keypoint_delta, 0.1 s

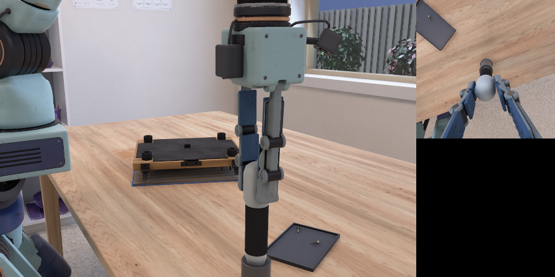R 60 169 481, 0 100 2, 38 2 -92, 35. Base. Camera 375, 0 24 97, 100 1 0

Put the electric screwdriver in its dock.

R500501500512500467484500533 B500500500
